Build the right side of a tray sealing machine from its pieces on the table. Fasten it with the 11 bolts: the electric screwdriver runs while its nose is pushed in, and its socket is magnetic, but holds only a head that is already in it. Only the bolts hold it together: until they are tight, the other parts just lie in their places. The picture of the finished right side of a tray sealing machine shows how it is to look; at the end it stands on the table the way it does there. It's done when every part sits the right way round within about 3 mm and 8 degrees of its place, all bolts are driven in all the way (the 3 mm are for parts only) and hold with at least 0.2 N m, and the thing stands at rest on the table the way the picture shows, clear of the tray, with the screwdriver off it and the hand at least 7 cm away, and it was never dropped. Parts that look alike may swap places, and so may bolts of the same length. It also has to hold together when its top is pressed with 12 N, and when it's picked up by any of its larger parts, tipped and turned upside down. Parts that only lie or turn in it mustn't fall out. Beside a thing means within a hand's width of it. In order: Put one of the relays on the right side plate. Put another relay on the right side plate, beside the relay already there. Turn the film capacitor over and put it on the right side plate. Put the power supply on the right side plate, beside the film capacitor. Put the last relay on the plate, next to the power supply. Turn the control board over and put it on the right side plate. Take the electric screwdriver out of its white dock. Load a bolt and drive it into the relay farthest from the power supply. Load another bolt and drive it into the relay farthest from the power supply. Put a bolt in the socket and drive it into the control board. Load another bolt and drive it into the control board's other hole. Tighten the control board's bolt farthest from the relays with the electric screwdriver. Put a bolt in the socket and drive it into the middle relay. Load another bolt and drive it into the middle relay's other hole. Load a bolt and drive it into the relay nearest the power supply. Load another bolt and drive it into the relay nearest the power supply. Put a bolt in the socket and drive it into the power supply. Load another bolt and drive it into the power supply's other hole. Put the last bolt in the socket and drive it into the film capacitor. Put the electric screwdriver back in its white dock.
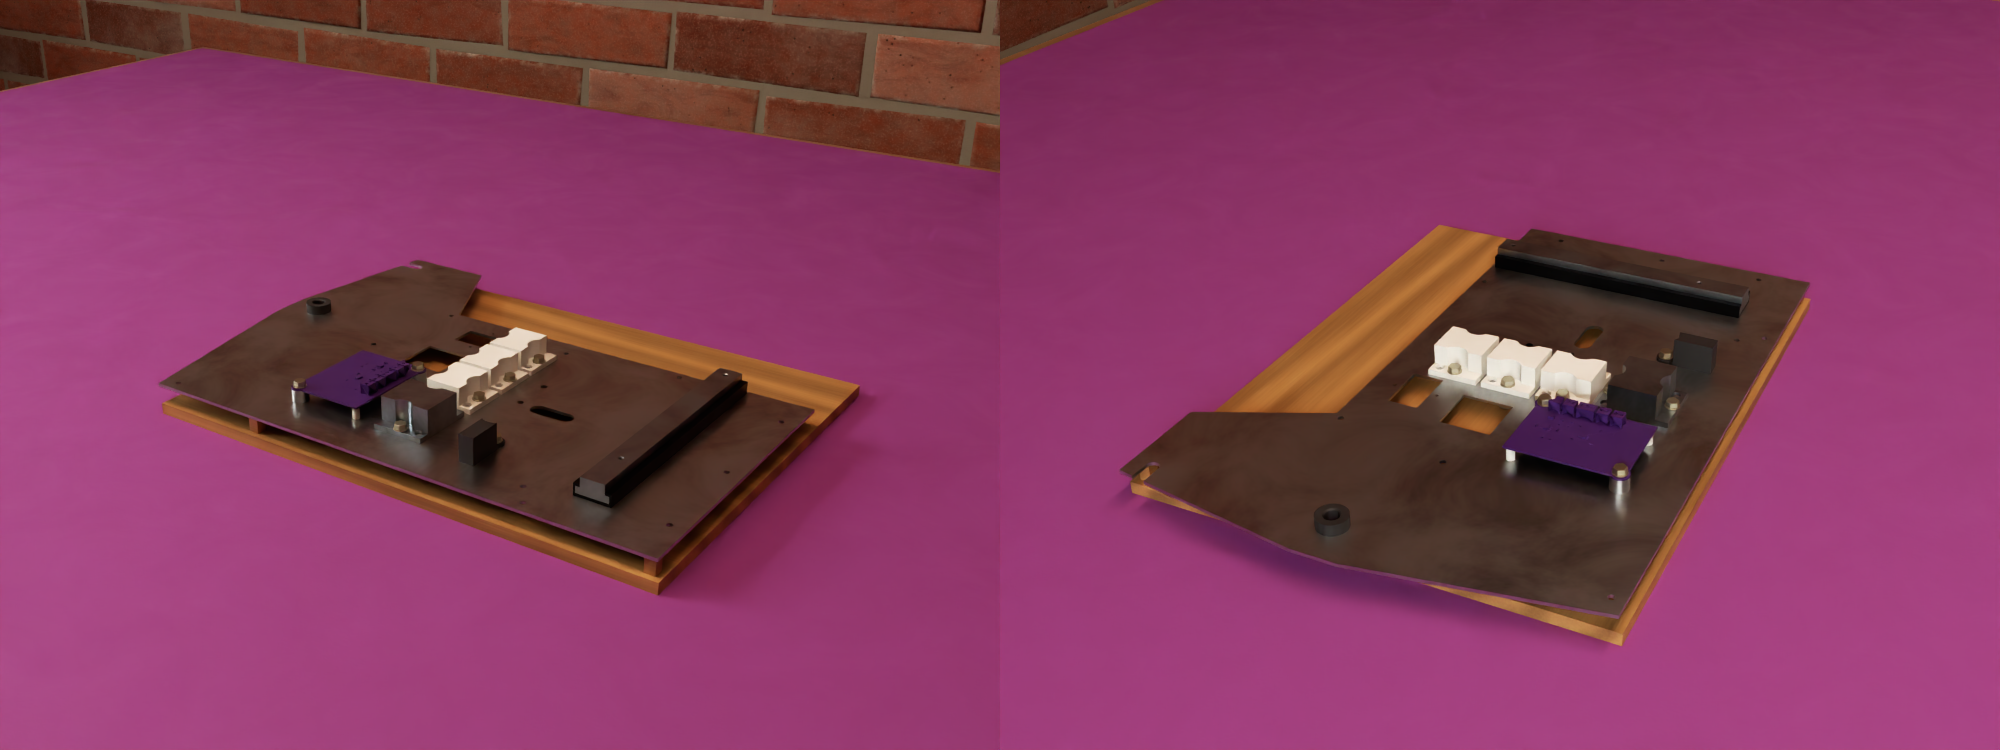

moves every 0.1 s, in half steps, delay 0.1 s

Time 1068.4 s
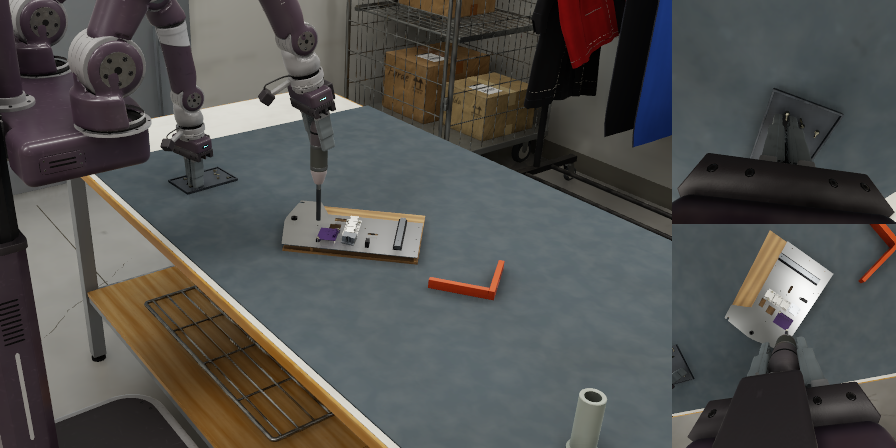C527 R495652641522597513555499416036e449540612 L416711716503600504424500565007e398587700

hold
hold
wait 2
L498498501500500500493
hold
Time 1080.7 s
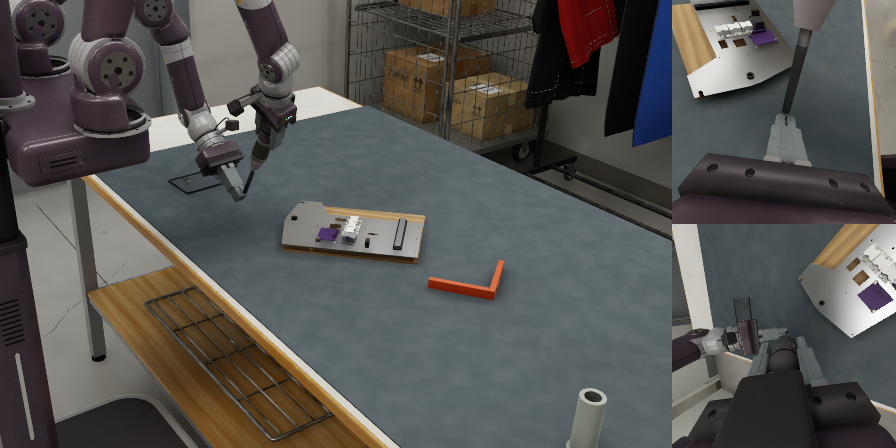C527 R466656658487585551567545441036e445547609 L450698671551567446427499431001e400594691

R494502501
hold
R497500499
R499496498
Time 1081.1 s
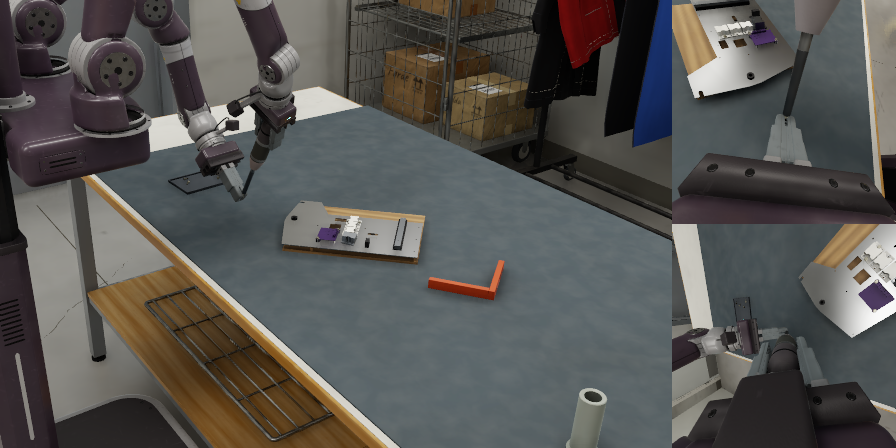C527 R466656657487585551567545441036e445547609 L450698671551567446427499431001e400594691

R499494498
hold
hold
hold
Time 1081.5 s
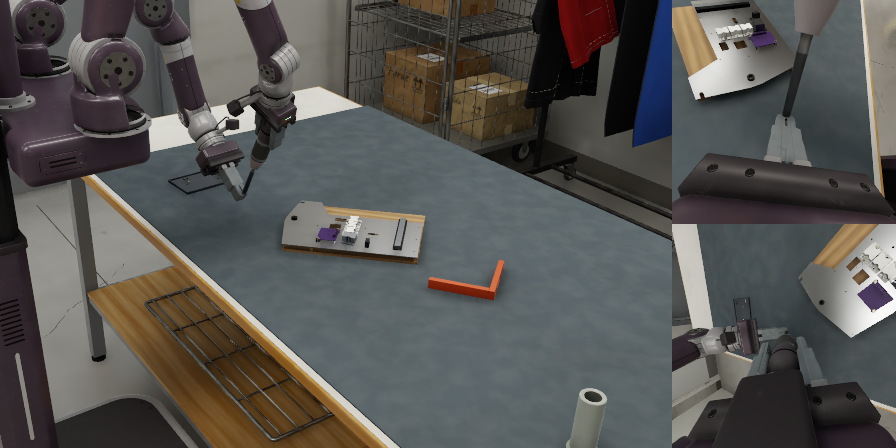C527 R466656657487585551567546441036e445547609 L450697671551567446427499431001e400594691

hold
hold
hold
hold
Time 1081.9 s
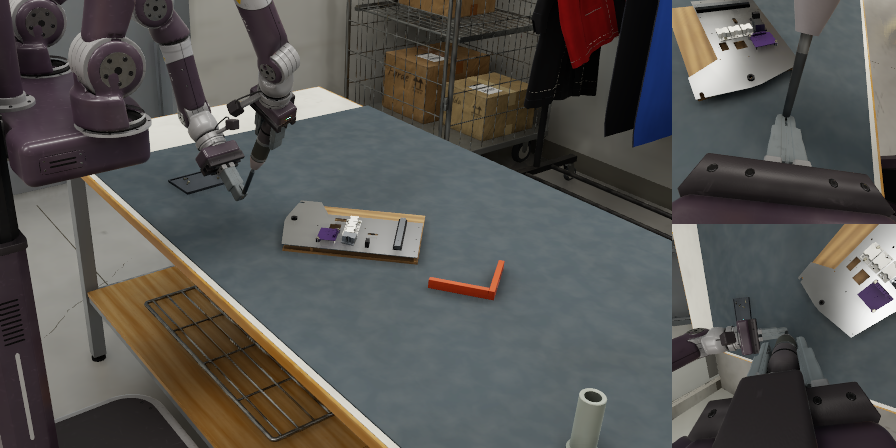C527 R466656657487585551567546441036e445547609 L450697671551566445427499431001e400594691

hold
hold
hold
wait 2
L499500498499500498514
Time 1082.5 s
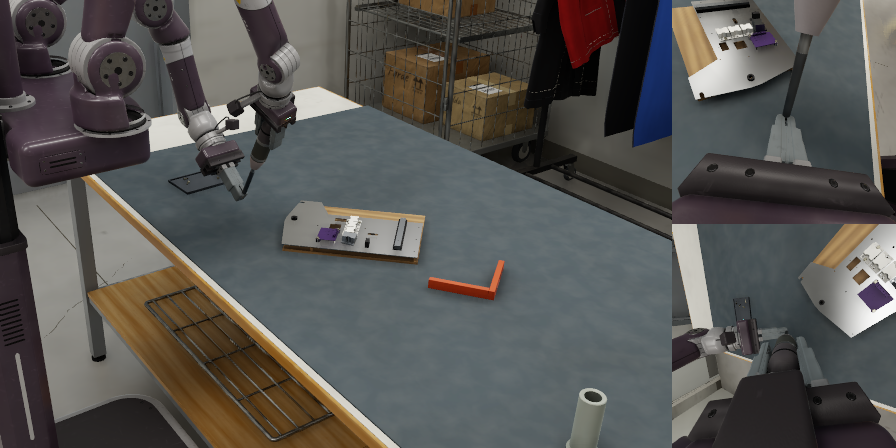C527 R466656657486585551567546441036e445547609 L450697671551566445427499431001e399594691

R499496498502500499500 L499500498499500498508
L497498499500500500500
hold
hold
